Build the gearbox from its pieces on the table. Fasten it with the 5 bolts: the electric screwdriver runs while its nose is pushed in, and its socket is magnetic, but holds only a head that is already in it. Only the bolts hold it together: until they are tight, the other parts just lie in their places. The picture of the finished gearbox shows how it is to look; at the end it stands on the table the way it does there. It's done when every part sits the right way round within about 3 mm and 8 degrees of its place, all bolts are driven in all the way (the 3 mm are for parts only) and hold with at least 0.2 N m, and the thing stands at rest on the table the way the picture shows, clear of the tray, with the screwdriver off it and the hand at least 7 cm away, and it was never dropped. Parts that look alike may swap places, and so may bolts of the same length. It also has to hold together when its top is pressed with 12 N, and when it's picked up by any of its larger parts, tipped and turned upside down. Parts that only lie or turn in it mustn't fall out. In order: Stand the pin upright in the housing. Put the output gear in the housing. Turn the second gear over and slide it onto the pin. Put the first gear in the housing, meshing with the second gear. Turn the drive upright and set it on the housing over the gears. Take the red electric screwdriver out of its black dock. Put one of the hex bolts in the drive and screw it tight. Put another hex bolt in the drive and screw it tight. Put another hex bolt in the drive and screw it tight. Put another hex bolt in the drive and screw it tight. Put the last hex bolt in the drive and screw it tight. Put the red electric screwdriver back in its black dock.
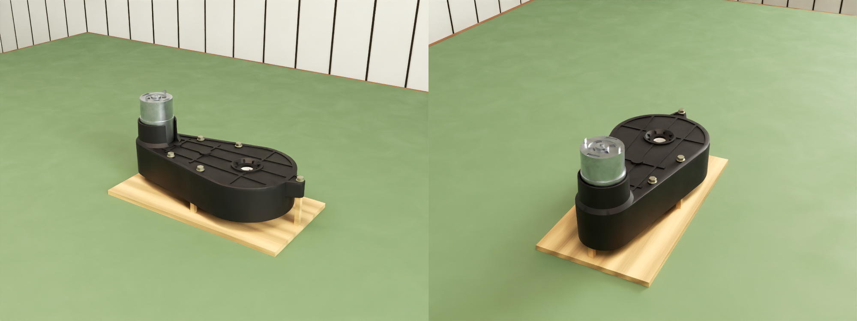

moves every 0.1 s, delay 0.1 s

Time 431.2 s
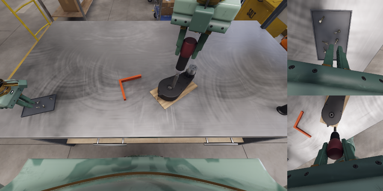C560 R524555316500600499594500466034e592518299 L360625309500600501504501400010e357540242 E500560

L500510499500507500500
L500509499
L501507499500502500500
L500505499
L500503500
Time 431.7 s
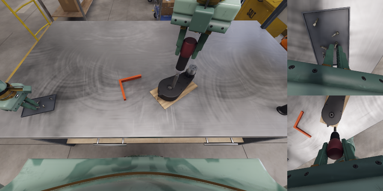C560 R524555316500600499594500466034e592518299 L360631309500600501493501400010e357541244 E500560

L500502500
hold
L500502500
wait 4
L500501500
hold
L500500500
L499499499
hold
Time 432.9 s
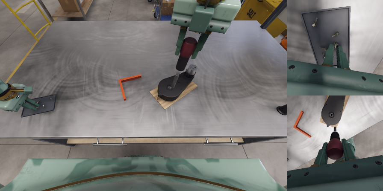C560 R524555316500600499594500466034e592519299 L360631309500600501493501400010e357542244 E500560

hold
hold
L500499500500500500490
hold
hold
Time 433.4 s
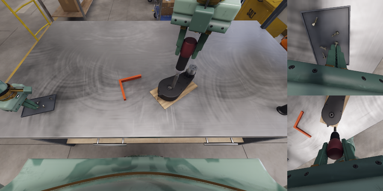C560 R524555316500600499594500466034e592518299 L359631309500600501493501400002e357542244 E500560

hold
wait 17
L501500499500500500509
L501497499
L501494499
L507491499500500498500
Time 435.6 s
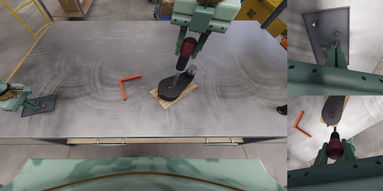C560 R524555316500600499594500466034e592518299 L360631309500600501493501400003e357542244 E500560

L515489500500500496500
L524488500500500493500
L533488500499500490500
L543488499498500488500
L552489498498501485500
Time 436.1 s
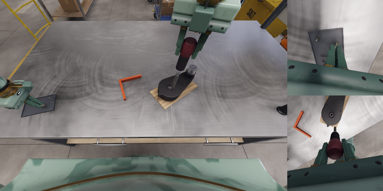C560 R524555316500600499594500466034e592518299 L372625309512599500493501400003e357540243 E500560

L555489498499501484500
L555489497499500484500
L555489497498500483500
L556489497498500483500
L556489497499500483500
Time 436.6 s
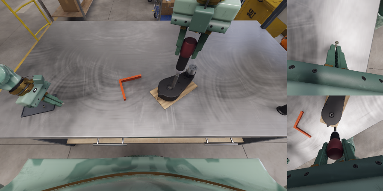C560 R524555316500600499594500466034e592518299 L402619308540591497493500400003e357541245 E500560

L556490497499500483500
L555489497499500483500
L555488497499500484500e504505514
L554488496499500484500
L554488497499500483500
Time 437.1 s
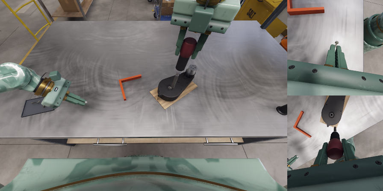C560 R524555316500600499594500466034e592519299 L433613306566575495493500400003e359545251 E500560

L555488498499500483500
L555487499499499484500
L555487498499499484500
L554487498499500483500
L553487498499500483500e516522522
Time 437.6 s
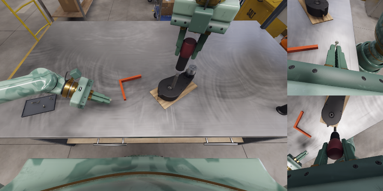C560 R524555316500600499594500466034e592519299 L463606305585552494493500400003e364553261 E500560

L553486498499499484500
L551486498499499485500
L548488497499500486500
L542491498500500489500
L535495498500499492500
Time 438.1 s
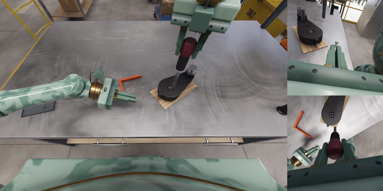C560 R524555316500600499594500466034e592518299 L491599304596527492492499400003e375566272 E500560

L526499498500499495500
L518501498500499497500
L509501499
L503501500
hold
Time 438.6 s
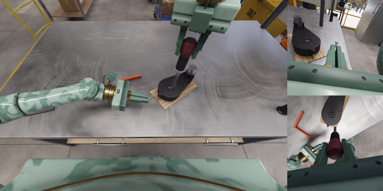C560 R524555316500600499594500466034e592519299 L501599303598520493493499400003e382574276 E500560

hold
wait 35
R498498498
R494497496
R488495492
R482492488
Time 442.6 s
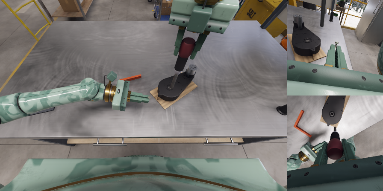C560 R522554315500600499594500465034e591518300 L501599304598520493493499400003e382574277 E500560

R477490485
R471489481
R468489479
R469491481501500501500
R474495484
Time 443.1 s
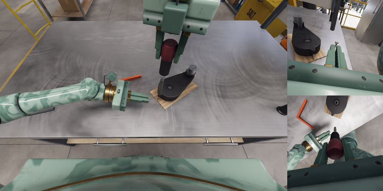C560 R508549306500600499594500466034e579515304 L501599304598520493493499400003e383574277 E500560

R480498487
R486499490
R492501494
R497502497
R499501499
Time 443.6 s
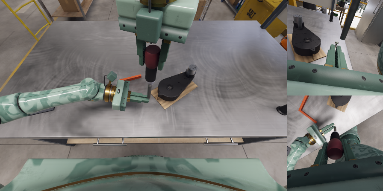C560 R499549301499600500594501466034e569515307 L501599304598520493493499400003e383574277 E500560

hold
hold
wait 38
R501499500
R502500502
R502501504
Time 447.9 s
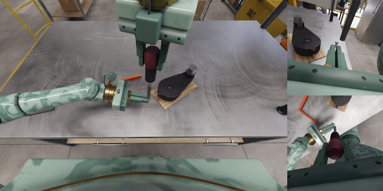C560 R499550301499600500594501466034e569515307 L501599304598520493493499400003e383574277 E500560

R502501505
R502500504
R501500501 L500499499
R500501499
R500502499
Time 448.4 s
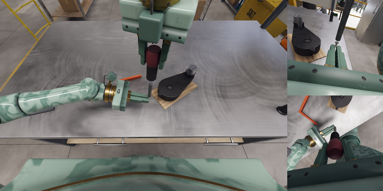C560 R500551303499600500594501466034e570516307 L501599303598520493493499400003e382574277 E500560

R500502499
R500503499
R500504499
R500504499
R500505500 L500499500500500499500
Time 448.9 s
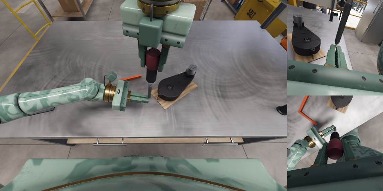C560 R500553303499600500594501465034e570517307 L501599303598520493493499400003e382574277 E500560

R500505500 L501499500500500497500
R500504499 L502500499499500495500
R500502499 L502499499499500493500
R500502499 L501498499499500491500
R500502499 L501498499499500491500
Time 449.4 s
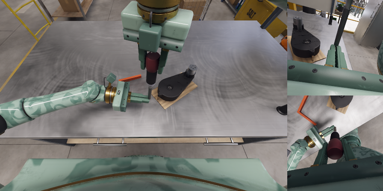C560 R500555303499600500594501466034e570518307 L501599304599512493493499400003e384578274 E500560

L501498500500500492500e507520485
R500502499 L500498500500500493500
L500499499499499495500
hold
R500501500 L500498499500500499500
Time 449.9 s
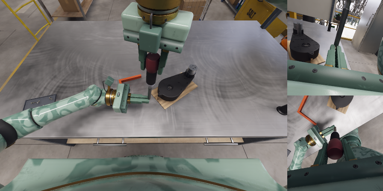C560 R500555303499600500594501466034e571519307 L502599303600501493493499400003e387587267 E500560

R500500500
R500499499
R500498499
R500497499
hold
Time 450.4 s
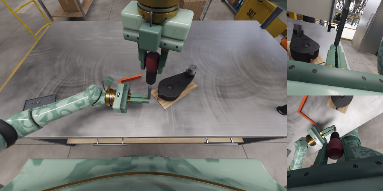C560 R500555303499600500594501466034e570519307 L501599303600501493493499400003e387587267 E500560

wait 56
L500500500500500500514
L500500500500500500510
hold
hold
hold
